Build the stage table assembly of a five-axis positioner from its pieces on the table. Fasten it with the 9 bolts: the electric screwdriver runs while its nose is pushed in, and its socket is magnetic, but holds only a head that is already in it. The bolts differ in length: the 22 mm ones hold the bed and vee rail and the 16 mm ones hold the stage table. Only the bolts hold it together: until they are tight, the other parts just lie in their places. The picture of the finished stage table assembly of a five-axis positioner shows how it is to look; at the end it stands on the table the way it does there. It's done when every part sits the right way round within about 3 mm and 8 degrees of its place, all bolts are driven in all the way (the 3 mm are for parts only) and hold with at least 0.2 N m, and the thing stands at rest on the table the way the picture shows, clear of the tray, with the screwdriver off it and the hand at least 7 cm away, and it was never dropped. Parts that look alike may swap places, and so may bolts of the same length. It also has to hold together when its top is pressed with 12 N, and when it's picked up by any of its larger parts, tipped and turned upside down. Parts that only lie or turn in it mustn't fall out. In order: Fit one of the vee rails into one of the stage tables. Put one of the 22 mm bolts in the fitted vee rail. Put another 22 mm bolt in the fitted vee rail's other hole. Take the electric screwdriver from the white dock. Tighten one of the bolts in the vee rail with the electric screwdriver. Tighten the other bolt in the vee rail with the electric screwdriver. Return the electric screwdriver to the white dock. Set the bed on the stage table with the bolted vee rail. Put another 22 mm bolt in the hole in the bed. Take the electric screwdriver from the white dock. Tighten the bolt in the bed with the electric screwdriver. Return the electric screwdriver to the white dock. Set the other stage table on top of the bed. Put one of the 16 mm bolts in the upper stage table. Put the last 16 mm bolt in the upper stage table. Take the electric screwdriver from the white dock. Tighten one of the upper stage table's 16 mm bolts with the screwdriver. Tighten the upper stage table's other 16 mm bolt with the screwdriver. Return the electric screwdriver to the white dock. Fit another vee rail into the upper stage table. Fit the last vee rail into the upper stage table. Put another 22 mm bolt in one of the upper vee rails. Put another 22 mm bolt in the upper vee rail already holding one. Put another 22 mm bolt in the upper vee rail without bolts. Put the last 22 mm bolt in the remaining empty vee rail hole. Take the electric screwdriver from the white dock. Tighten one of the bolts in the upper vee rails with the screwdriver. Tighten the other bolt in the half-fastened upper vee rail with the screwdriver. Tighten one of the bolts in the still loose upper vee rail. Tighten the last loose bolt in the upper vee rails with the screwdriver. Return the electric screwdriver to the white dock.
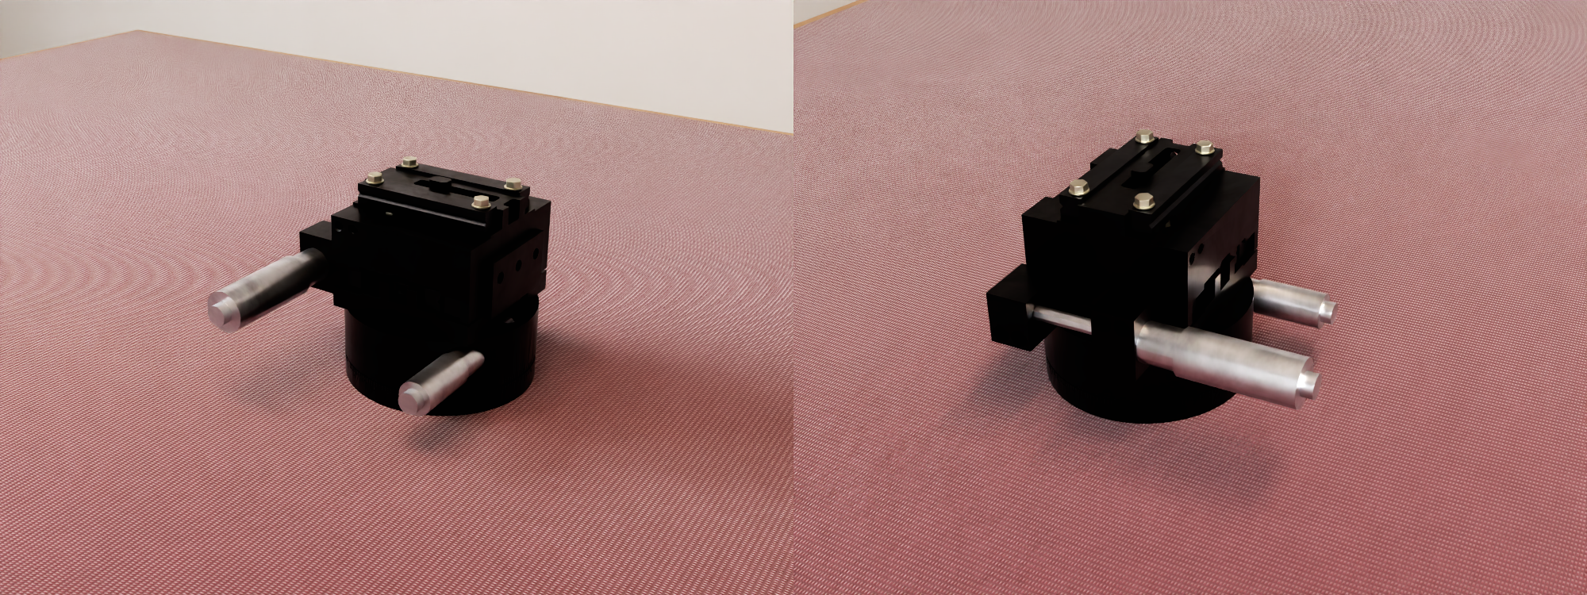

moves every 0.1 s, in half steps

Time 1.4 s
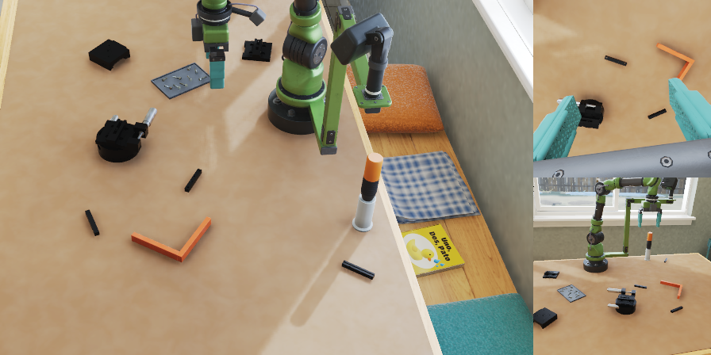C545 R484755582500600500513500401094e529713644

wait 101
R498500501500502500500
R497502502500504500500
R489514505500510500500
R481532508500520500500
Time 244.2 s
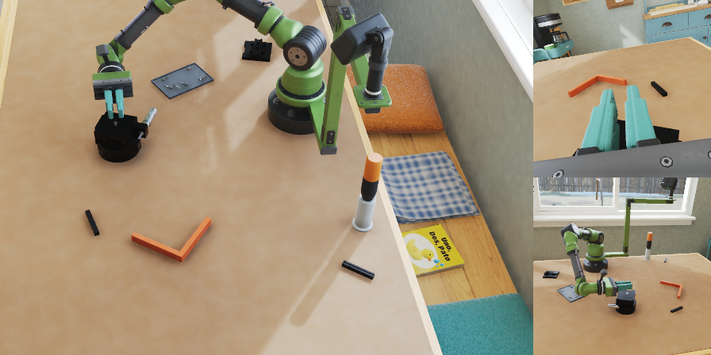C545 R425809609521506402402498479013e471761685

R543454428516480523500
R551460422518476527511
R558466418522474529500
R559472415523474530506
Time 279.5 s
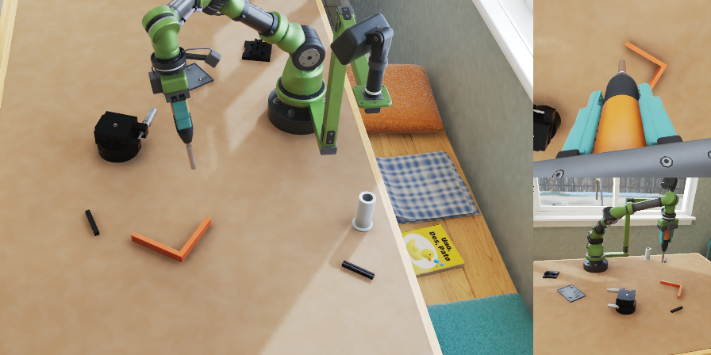C545 R469772561515599494522491403036e480741635

R590500459501500490500e503510472
R594502464501500490500
R597504469503500491500
R597504476503502491500
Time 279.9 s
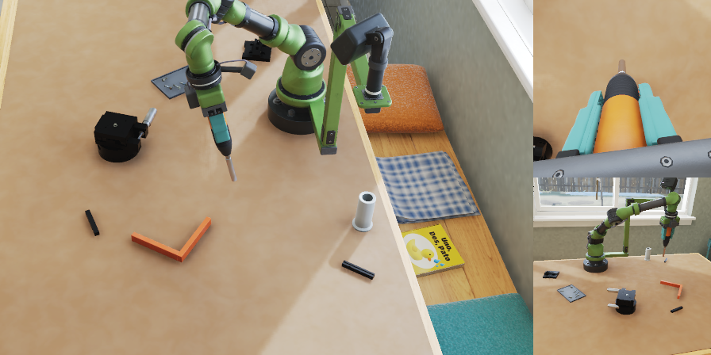C545 R492773552523597496521491403036e482742629

R598504480503502491500e504512473
R596508486505502489500
R600512491507502488500
R599514496506504491500
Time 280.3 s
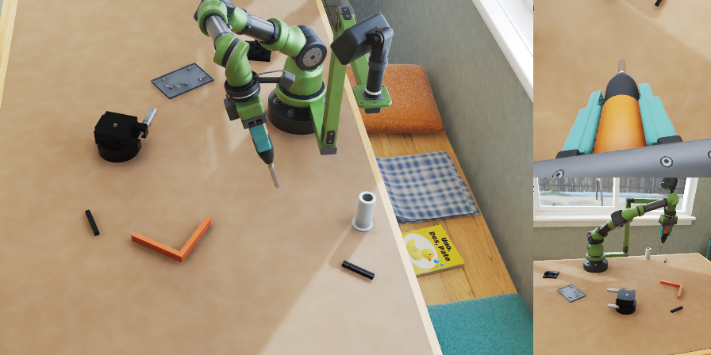C545 R510775549529596499519493402036e483745623

R598518502506504491500e499520474
R598522509508504490500
R593528513509504492500
R585534515507504493500e497530473
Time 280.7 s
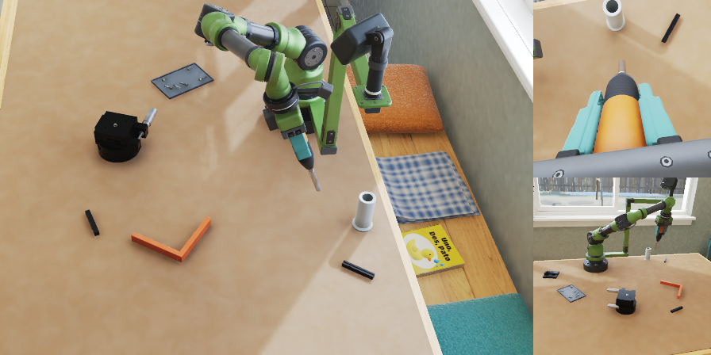C545 R534781551535594504515498401036e483749618

R572538514506504494500
R552532509
R539522505
R545508506502500499500e509510482
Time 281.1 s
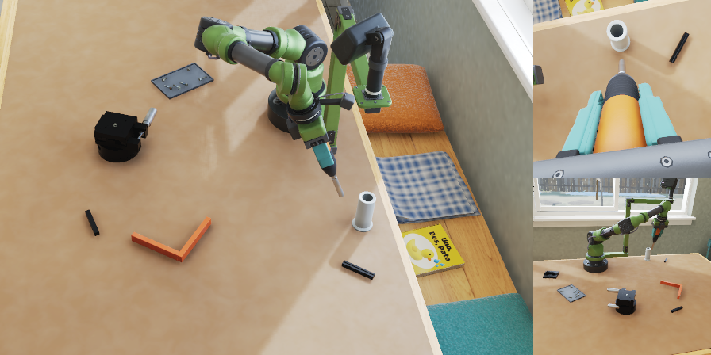C545 R545788553537593505514500401036e482754614

R556500508
R562498509
R556496508
R538496506
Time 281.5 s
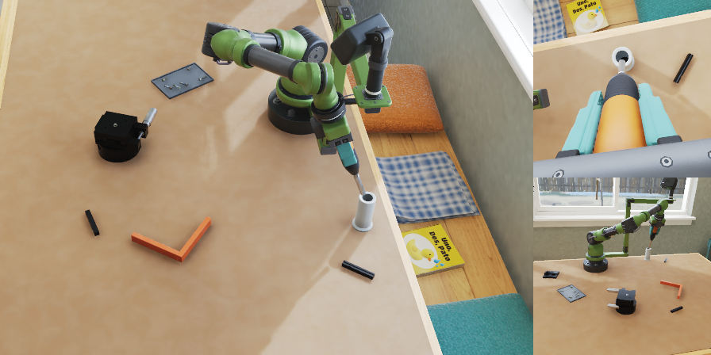C545 R558787555537593505514500401036e486754609

R521498503e505506489
hold
hold
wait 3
R500498500
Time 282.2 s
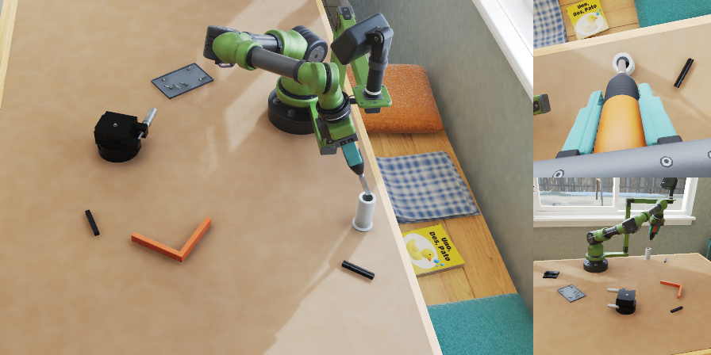C545 R559788555537593505514500401036e487755607

hold
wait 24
R503510501
R504528499499500503500
R510538501499500506500
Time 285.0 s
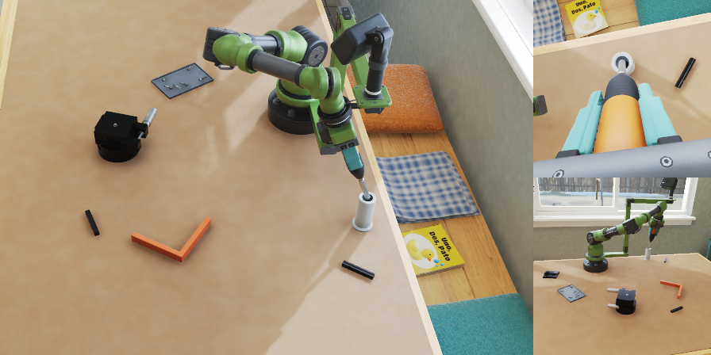C545 R560791555536593505514500401036e487756607

R514536503498500508500
R514534503498500508500
R514530503498500508500e510506486
R516526502498500511500
